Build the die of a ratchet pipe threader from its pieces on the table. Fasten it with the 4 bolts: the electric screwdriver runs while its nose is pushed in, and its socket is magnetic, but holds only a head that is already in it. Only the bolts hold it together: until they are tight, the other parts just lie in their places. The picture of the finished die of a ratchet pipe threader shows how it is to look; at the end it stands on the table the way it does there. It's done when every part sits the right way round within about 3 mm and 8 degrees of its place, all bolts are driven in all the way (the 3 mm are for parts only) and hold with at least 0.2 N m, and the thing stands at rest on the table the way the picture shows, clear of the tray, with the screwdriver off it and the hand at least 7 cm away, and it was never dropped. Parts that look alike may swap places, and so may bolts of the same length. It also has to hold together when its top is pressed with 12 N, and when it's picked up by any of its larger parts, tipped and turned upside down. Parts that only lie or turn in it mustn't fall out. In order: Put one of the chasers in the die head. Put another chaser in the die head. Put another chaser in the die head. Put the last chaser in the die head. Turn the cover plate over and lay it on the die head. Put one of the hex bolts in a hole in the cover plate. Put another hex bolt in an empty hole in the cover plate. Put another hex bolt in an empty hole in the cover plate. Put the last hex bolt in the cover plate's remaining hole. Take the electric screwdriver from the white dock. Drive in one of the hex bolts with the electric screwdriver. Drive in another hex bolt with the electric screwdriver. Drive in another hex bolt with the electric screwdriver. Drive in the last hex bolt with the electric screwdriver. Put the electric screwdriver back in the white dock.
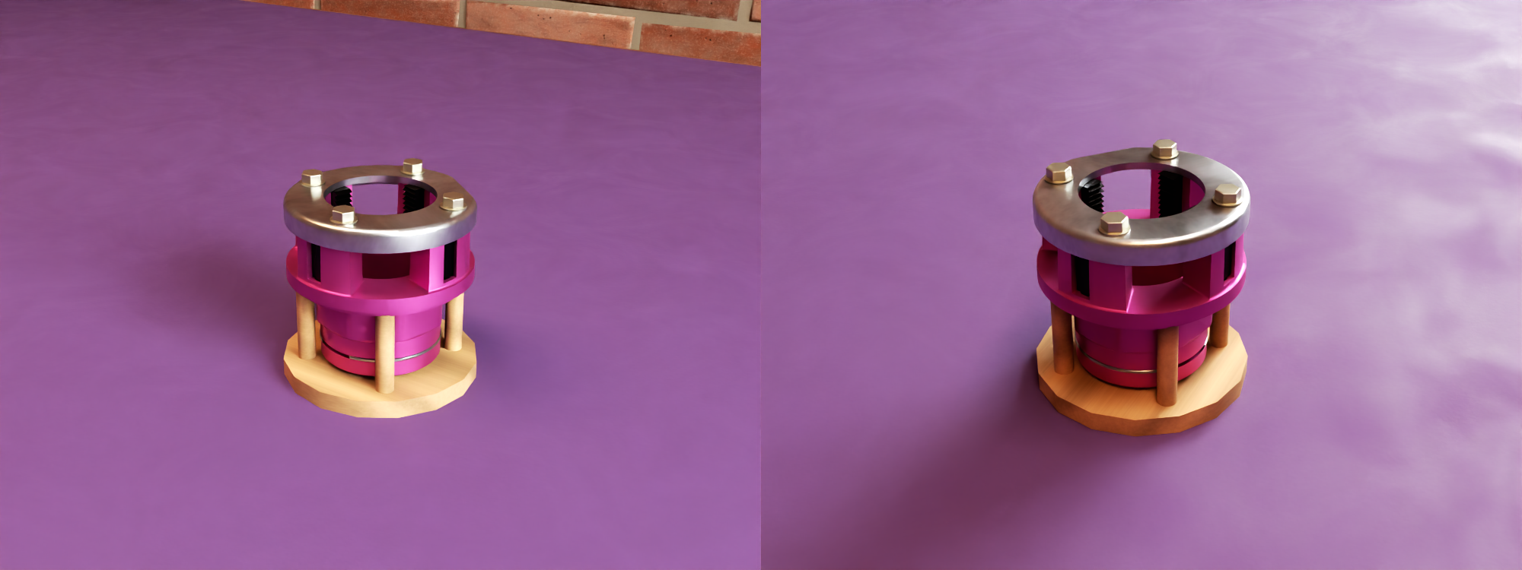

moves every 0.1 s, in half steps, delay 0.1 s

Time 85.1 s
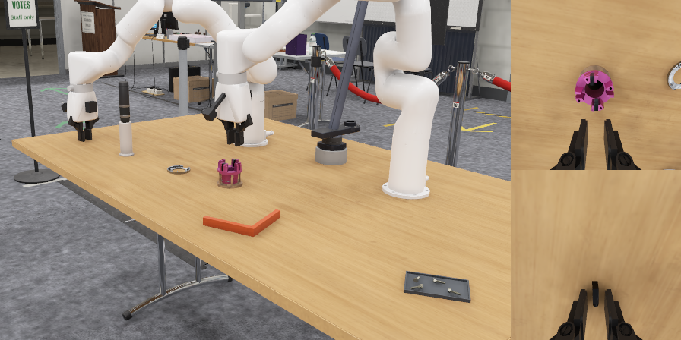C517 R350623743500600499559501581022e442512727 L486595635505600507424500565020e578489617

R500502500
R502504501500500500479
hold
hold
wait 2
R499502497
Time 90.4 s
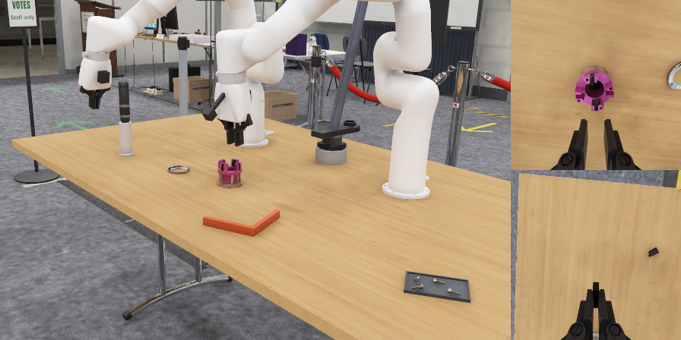C517 R364590733483597515570501571006e470492729 L486596635506600507424500565020e578489617

R551416463519518516500
R555416464520518514500
R551416467521518512500
R549410464523516513500 L500498500498492499500
R548412461523512513500 L502496501497480501500
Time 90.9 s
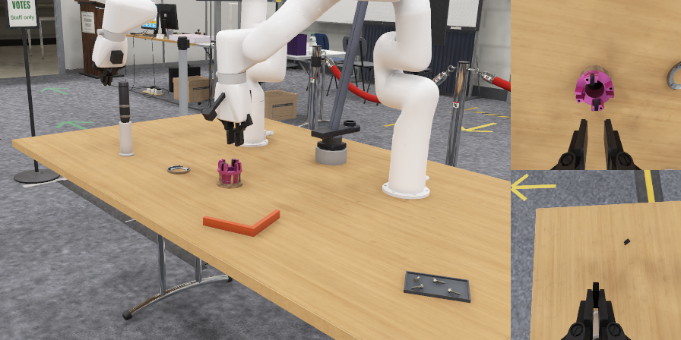C517 R378568723473590534580501560006e485486750 L486596635506600507423500564020e578489617

R551426458521494512500 L502494501496460503500
R557444452517474511500 L504492500494440504500
R565466445513448511500 L506490501492424503500
R572482435509424509500e523530613 L507486503490414502500
R572494435505412507500 L509488500491410500500
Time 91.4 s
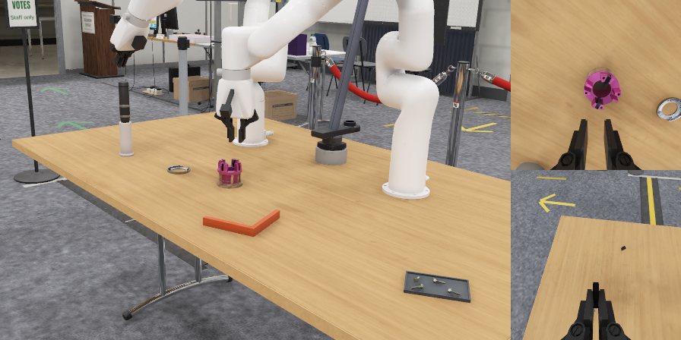C517 R393553710453581536561500579006e491487765 L487593635501600503402500517020e582488619

R574498429503408508500 L508488497491408500500
R577502428500406509500e503572617 L509486500490408497500
R580502427498404508500 L507484499491408496500
R578502431497404507500e478592600 L509486500492408494500
R576504430497404507500 L510486498493408492500
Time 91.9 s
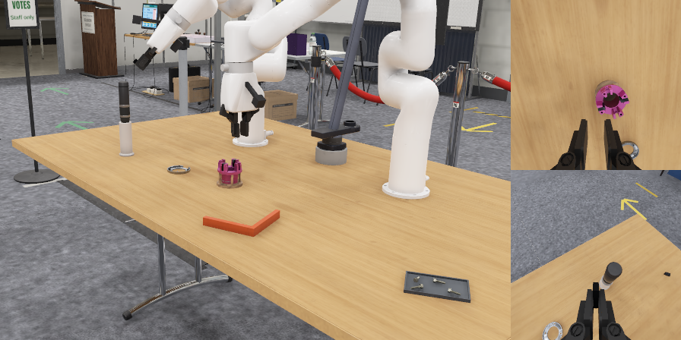C517 R414552691436576486478500598006e493504796 L489590635504600496423500436020e584487621

R576506430495404506500e448594566 L510486503494410490500
R584506427493402505500 L509486500496408489500
R581506428492404503500e414592532 L510488503498408490500
R581504428492402503500 L508486502498406490500
R579504434491406500500e384586491 L509486504503410490500
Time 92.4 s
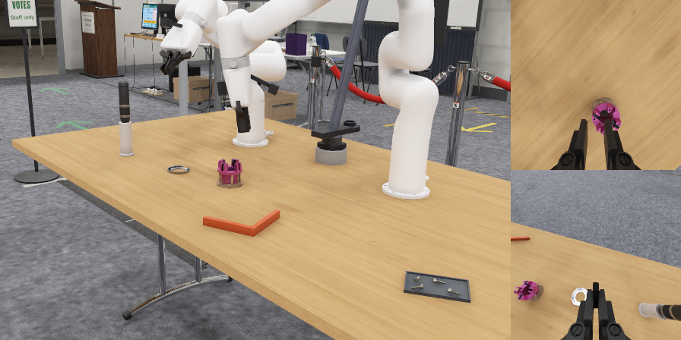C517 R436553672470570436410500543006e477528812 L492586635515599500500500400020e582488621

R579506438490410497500 L509484500505410489500
R581520444488420497500e394574458 L508484502505410489500
R582532446486434497500 L508484502506408492500
R577548455482452496500e439558461 L509488504508408493500
R574560462479464492500 L507488503510408494500
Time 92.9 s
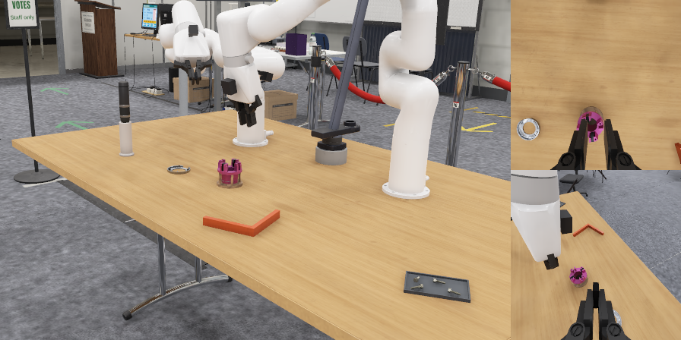C517 R458558656523562425404501471006e449548805 L494582636515597519575501434020e585487621

R576568466478472491500 L507488503509408495500
R578568467478476491500e468544469 L505486503510408498500
R579570469478476490500 L506486501512408499500
R577568470481476489500 L504486500511410501500
R571564472484478488500 L506488501510416503500
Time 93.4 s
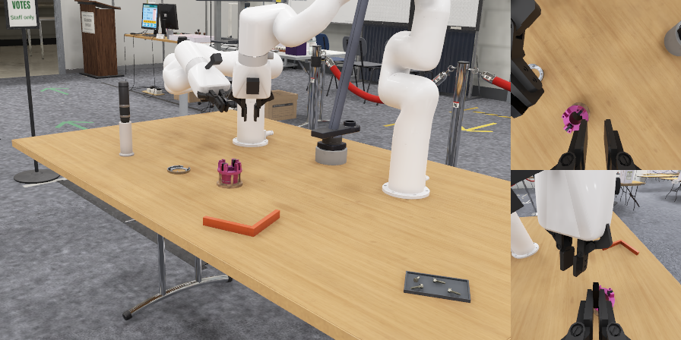C517 R479576647549543424415501447006e438562795 L496578637494594533599500516020e598485625

R561558476486480489500e475562450 L504490500507426503500
R547546481488484492500 L504492497505442504500
R533530487494490495500 L503494499503462504500
R514516494497496496500 L502496501502480501500
hold
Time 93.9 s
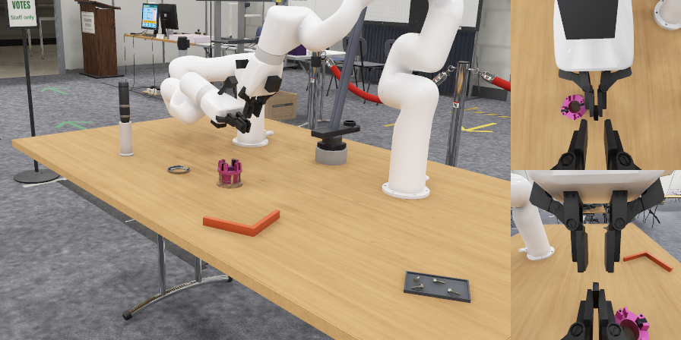C517 R492588642562531428424501435006e432575783 L497576636474592530576500565020e612486633

L500500500
hold
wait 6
L500500500500500500497
L498506504
L497512507502500501494
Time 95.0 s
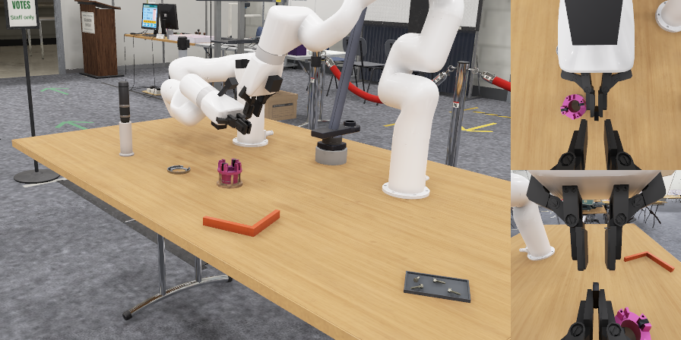C517 R493589642563531428424501434006e432575783 L497576637474592530576500565020e612486633

L495520511503502499500
L493522510
L494520508
L496512505
L499508502
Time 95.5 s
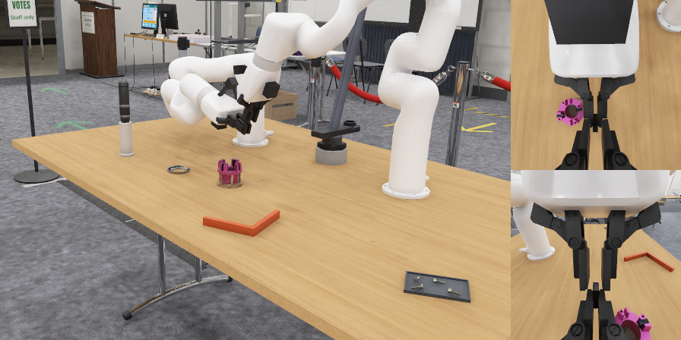C517 R493589642563531428424501434006e432575783 L495580639475592531576499565014e608486631

hold
L500500500
hold
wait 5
L500500500501500498486
hold
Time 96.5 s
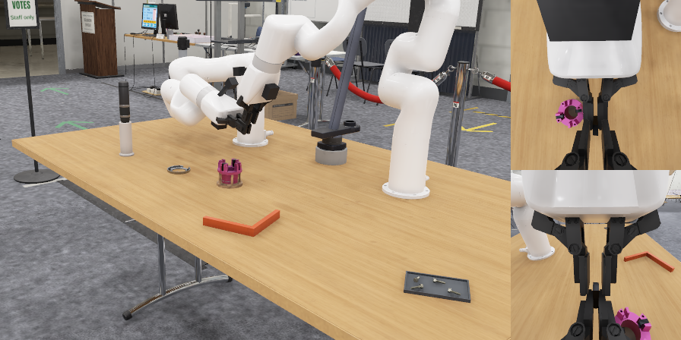C517 R493589642563531428424501434006e432575783 L495581639475592531576499565014e607486631

hold
hold
L500500500
hold
hold
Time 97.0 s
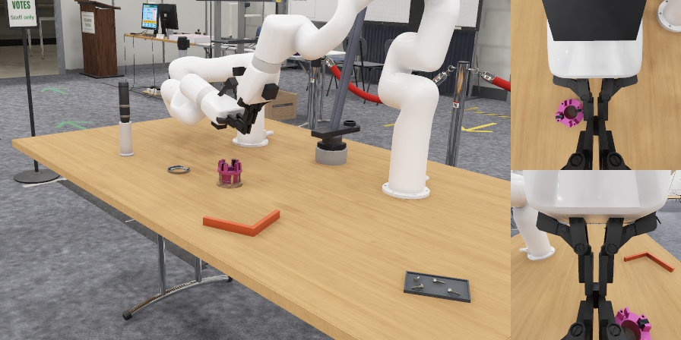C517 R493589642563531428424501434006e432575783 L495581639475592531576498565006e607486631

hold
hold
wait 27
R501500498500500500518
hold
R500500500
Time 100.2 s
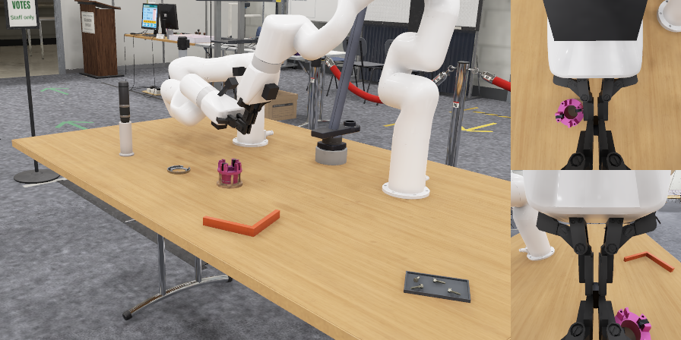C517 R493589642563531428424501435006e432575783 L495581639475592531576498565006e607486631

hold
hold
hold
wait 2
R496498503
R490498511
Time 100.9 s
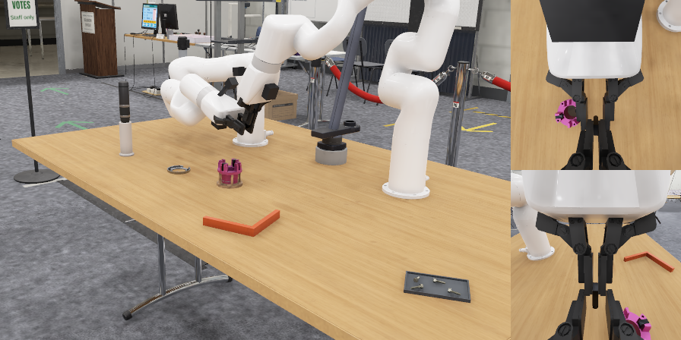C517 R493589642563531428424501434024e432575783 L495581639475592531576498565006e607486631

R481492522
R466484537501500503500
R456472550506500505506 L498502499498498499500
R446456556511500510500e557488570 L491510496495496497500
R445440558515498514500 L480518490490496493500
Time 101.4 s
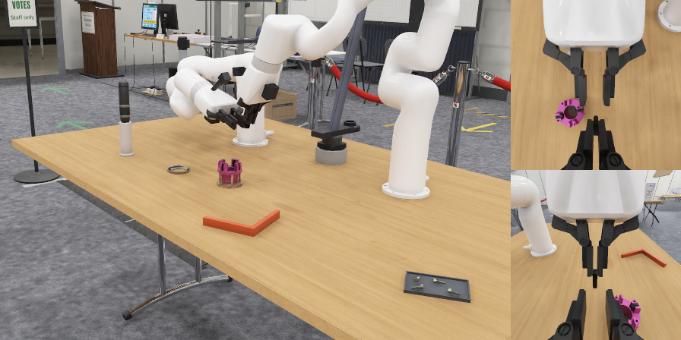C517 R484584651561534429424501435024e443574798 L495582639476592530576499565006e606486630

R446430556521498517500 L468528484483492485500
R450426553524498518500 L460540483475488479500
R447424554525500521500e504456511 L452552479470488474500
R449432555526508519500 L451554476472488475500
R448446557525526517500 L461546479476488480500
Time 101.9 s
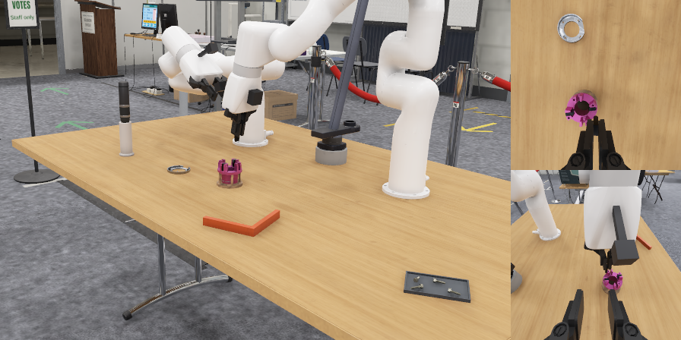C517 R470565666553557437423501436030e449563806 L485592634491599510570499572006e583488619

R444460560524544514500e569454547 L473536487482492487500
R439482562523566511500 L485524495490496493500
R435496562525582508500e621454552 L493516497495498496500
R436500564525590503500
R435502566526594501500e618438522
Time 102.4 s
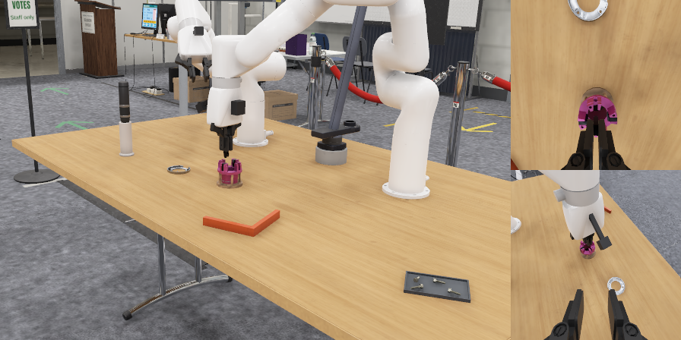C517 R456559681515574435402502479030e470553817 L480599631501600499565500576006e573491615

R437502565526590497500
R436500569524594492500
R438498568522592486500e577406470
R441502567519592483500
R440500569516594481500e551402445
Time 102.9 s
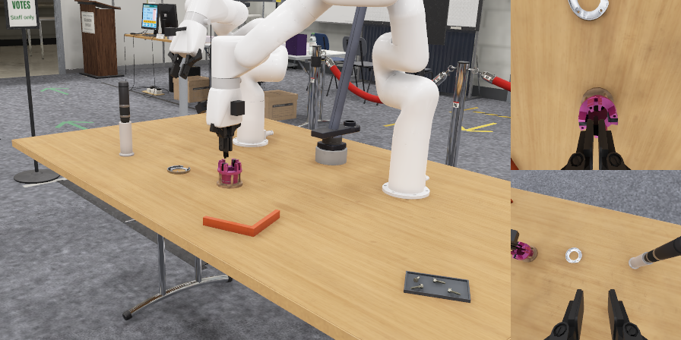C517 R438560699472588462422502562030e497532817 L479599631501600499565500576006e573492615

R445502569512592479500
R443500572511594477500e527410431
R444500570505594476500
R444502566501594476500e503428426
R444502566496594476500
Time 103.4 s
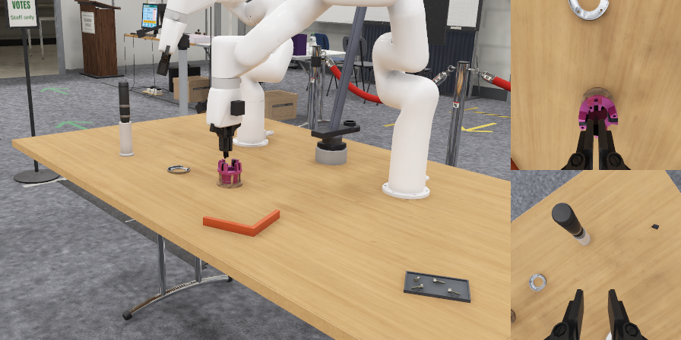C517 R423560718475597498499502600030e508508800 L480599631501600499565500576006e573491615

R443500563492594476500
R441502562488592479500e479456439
R444514560487584485500
R447530559489576490500
R448550553492564494500
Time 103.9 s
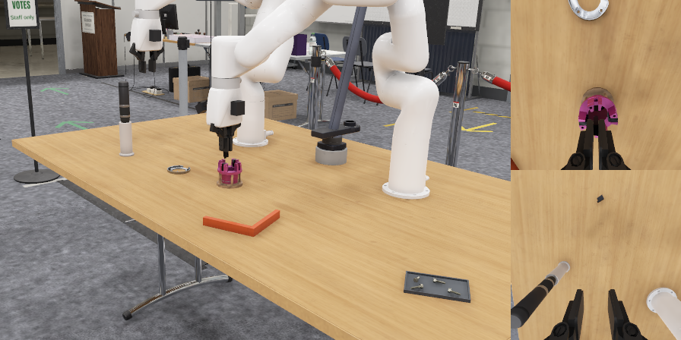C517 R407561735498600502575501566030e504494782 L480599631501600499565500576006e573491615

R449568551496552498500
R451580547499544502500e461482457
R454586540499540502500
R452590539499540502500
R453590537501538503500
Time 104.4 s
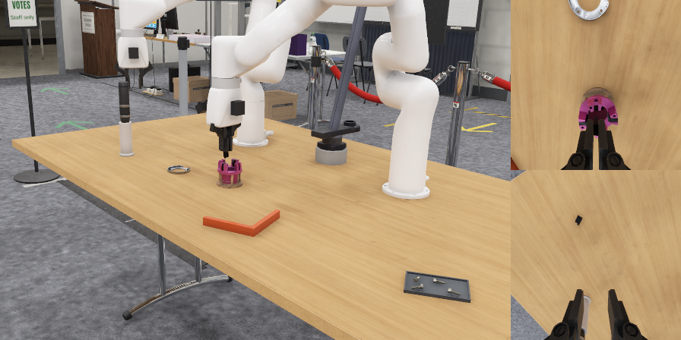C517 R393579748501600498598499521030e494488768 L479599631501600499565500576006e573491615

R451588541503540504500
R450582543503538504500e404526336
R450582543503536504500
R460588541501532503500
R471578524499522502500
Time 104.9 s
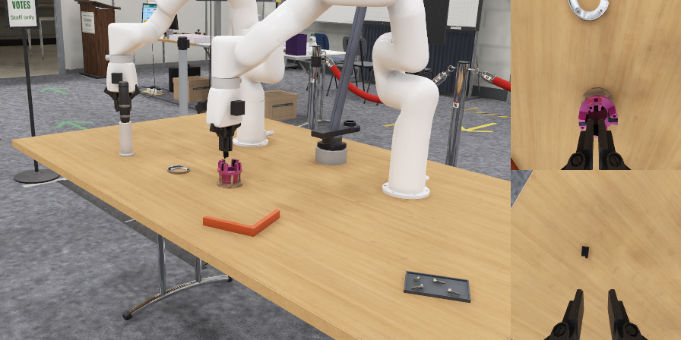C517 R380602760500600500599500483030e469491731 L479599631501600499565500576006e573491615

R482562518499514502500
R491542505499506502500
R499522497
R501508498
hold
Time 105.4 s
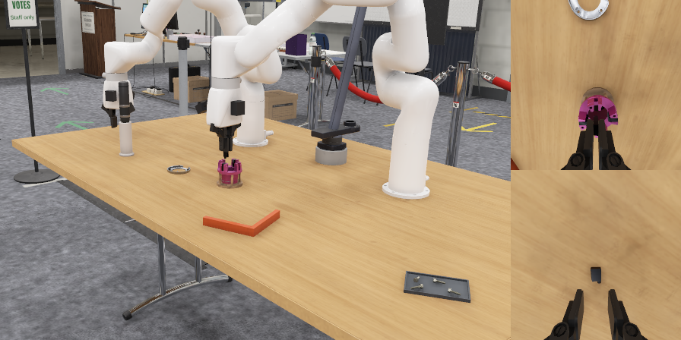C517 R375616764500600500596500471030e457500725 L480599631501600499565500576006e573491615

hold
hold
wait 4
L500502500
L497508501
L497510501
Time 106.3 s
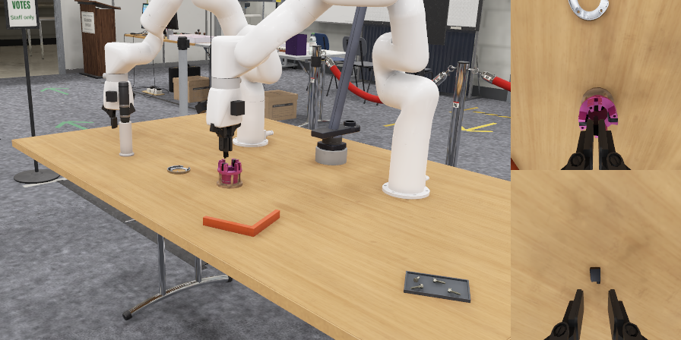C517 R376616764500600500596500471030e457499726 L479600631501600499565500576006e573492615

L497508501
L497504501
hold
L497502501
L496500503
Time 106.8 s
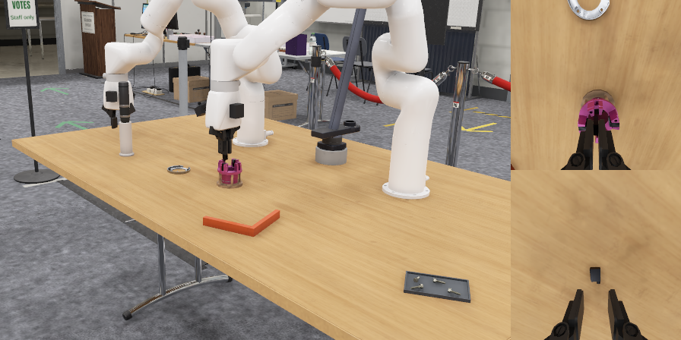C517 R376616764500600500596500471030e457499726 L479601632501600499565500576006e571492615

L496500503
L496498503
L496500503
L496500505
L496502503
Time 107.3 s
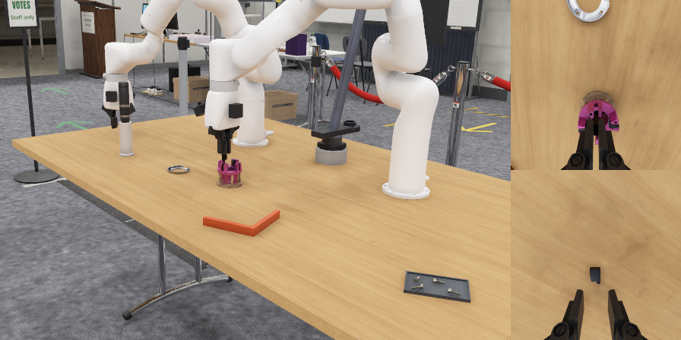C517 R376616764500600500596500471030e457499726 L478602632501600499565500576006e571493615

L496502503
L499506502
L499508502
L499508502
L499508502
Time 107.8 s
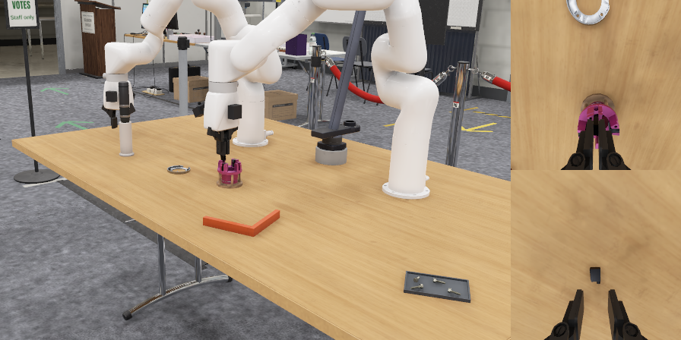C517 R376616764500600500596500471030e457499726 L478603633501600499565500576006e569493614

L499508502
L502510501
L502510501
L500508500
hold
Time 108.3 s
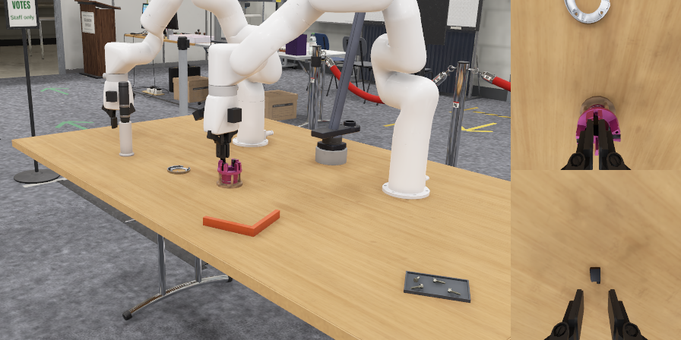C517 R376616764500600500596500471030e457499726 L477605633501600499565500576006e568494614

L500502500
L500502500
hold
L501504498
hold
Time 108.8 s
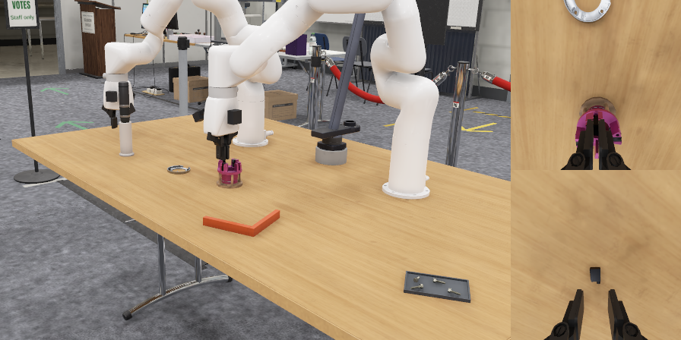C517 R376616764500600500596500471030e457499726 L477606633501600499565500576006e568494614

hold
L500500500
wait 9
L498502499
L497502501
hold
L496502503
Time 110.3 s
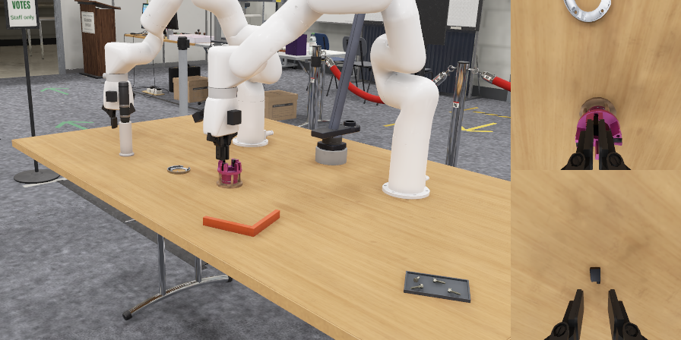C517 R376616764500600500596500471030e457499726 L477606633501600499565500576006e568494614

L496502503
L496502503
hold
L499500502
hold
L497502501
hold
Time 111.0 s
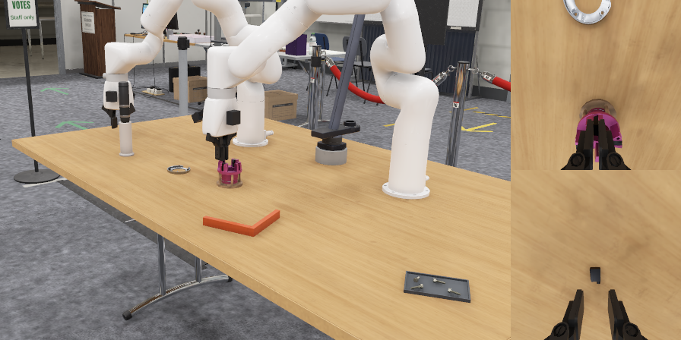C517 R376616764500600500596500471030e457499726 L477607634501600499565500576006e567495614

hold
hold
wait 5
L500502500503500504500
L501502498506500510500
L502500496506498510500
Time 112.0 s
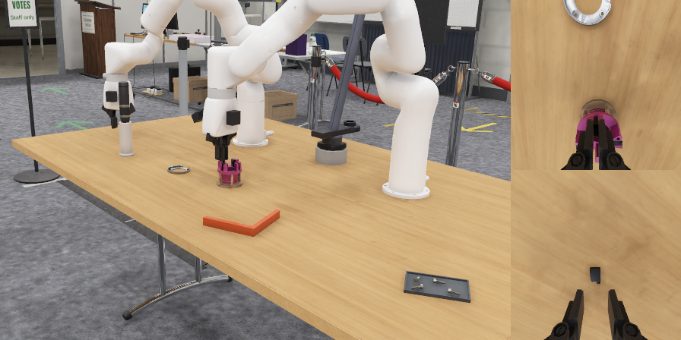C517 R376616764500600500596500471030e457499726 L477606634500600500565500576006e567495614

L499500497
L499502497502500501500
hold
hold
L501502498500500500514
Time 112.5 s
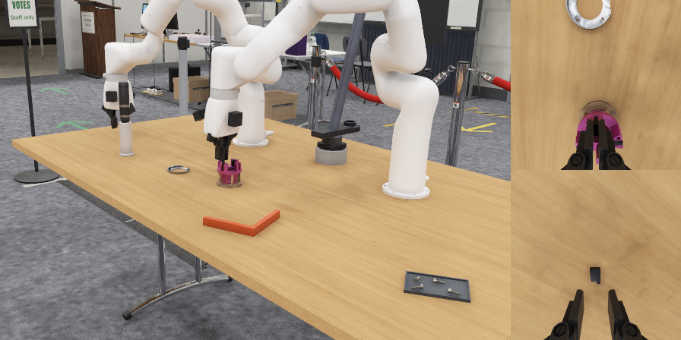C517 R376616764500600500596500471030e457499726 L477606633496600503565500576006e569494613

L501502498500500500510
hold
hold
hold
hold
hold
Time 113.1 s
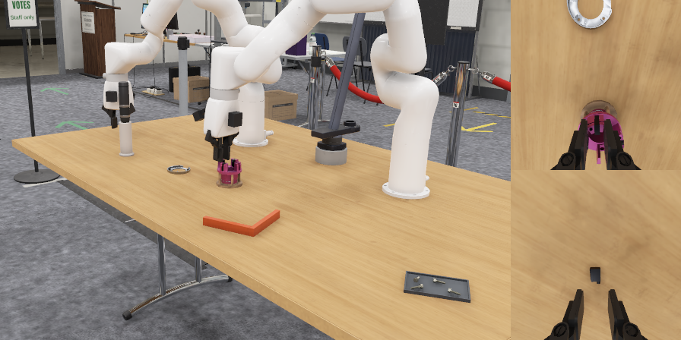C517 R376616764500600500596500471030e457499726 L477607633496600503565500576020e569494613

hold
hold
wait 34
R500502500500500500491 L499500502500500500504
R500510504500498500500 L499494502
R503520508 L499486502
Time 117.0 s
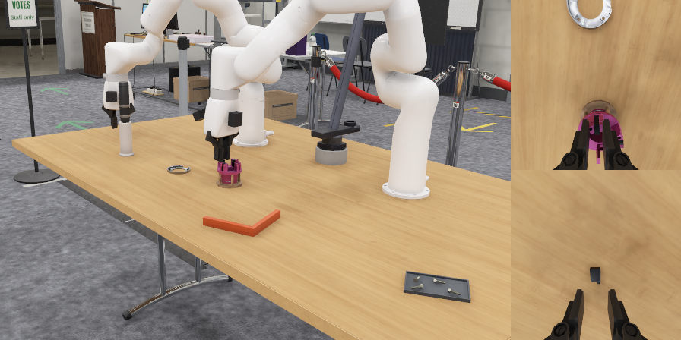C517 R376617764500600500596500472027e457500726 L477606633496600503565500576016e569494613

R505526509500496500500 L497472501
R504526506 L498462499
R502518505 L500460500
R499512502 L501466498
R498508499 L498474499
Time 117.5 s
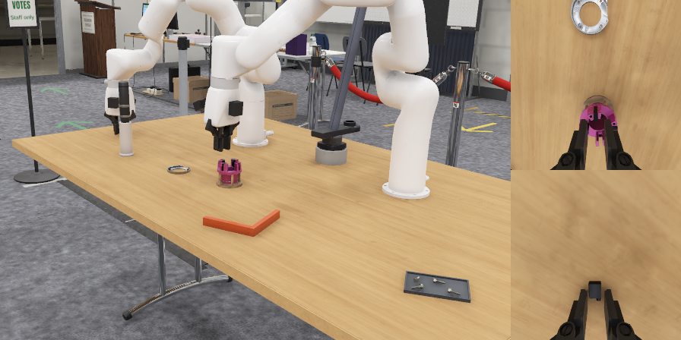C517 R376622766500600500597500474021e453502726 L477598633496600503565501576020e573492615

R500506500 L500484500
L499492502
R500504500
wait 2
R500504500500500500490
R500504500500500500490
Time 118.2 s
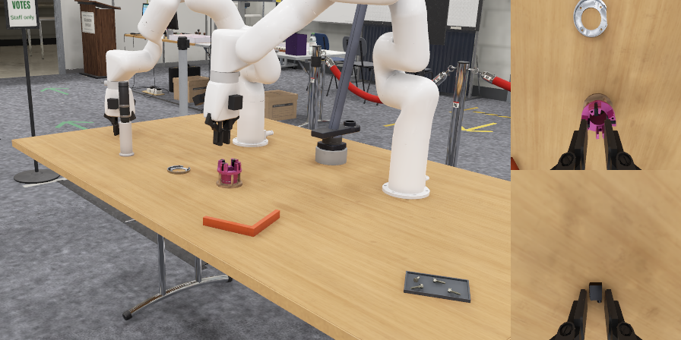C517 R376623765500600500596500474022e453502725 L477595634496600503565501576020e574491616

R500504500500500500479
hold
hold
hold
hold
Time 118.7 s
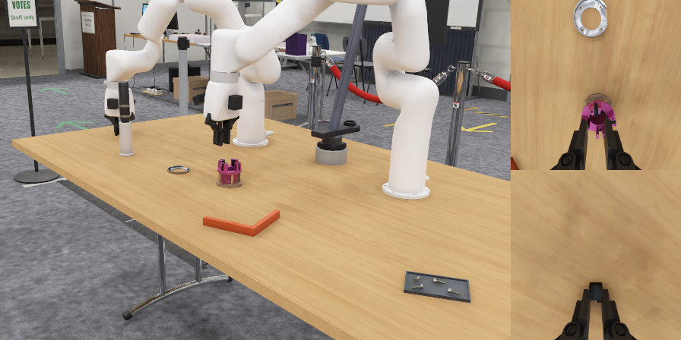C517 R376623766500600500596500474014e453503725 L477595634496600503565501576020e574491616

hold
hold
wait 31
R502494501
R502480501500498500500
R503458495500488500500
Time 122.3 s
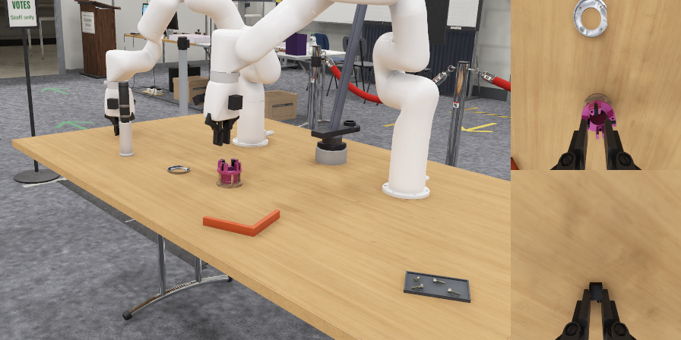C517 R376623765500600500596500474013e453502725 L477595634496600503565500576020e574491616

R509444486500476500500
R524442474500456500500
R534442463501434498500
R539446452503418499500
R541450447503408499500
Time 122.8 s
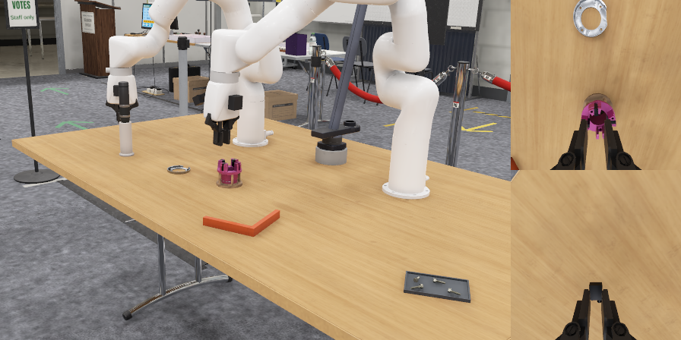C517 R381609760499600500600501506013e466493731 L477595634496600503565500576020e574491616

R544454446503406499500
R546454442503402499500
R546454442502402501500
R546450442500406500500
R545446444500404500500
